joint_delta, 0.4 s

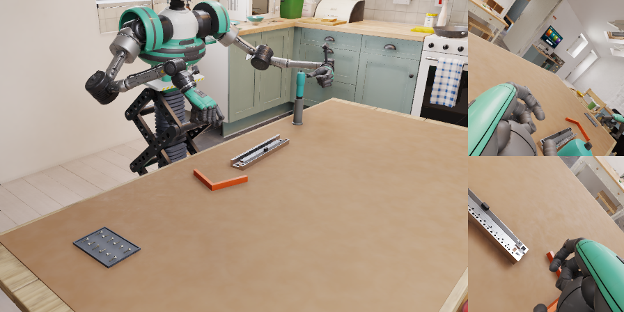R joints 24 53 -7 109 55 -75 4, 525 -326 143, 0 -1 -100, 96 27 0, 29, tips 16 16 107, 16 77 108, 6 44 74, -10 40 66, -21 39 59. L joints 43 40 -11 56 125 -83 -7, 565 280 208, -27 -95 -15, -95 29 -10, 17, tips 17 -25 106, 17 -69 108, 7 -44 74, -10 -40 66, -21 -39 59. Torso joints 236. Base. Camera 1495 -1330 658, -59 70 -41, 76 65 1

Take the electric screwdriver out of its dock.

R501500499500500499500501t499500500i500500500m500500500r500500500l500500500 L409511543582538578593501t500499500i500500500m500500500r500500500l500500500 B500500500
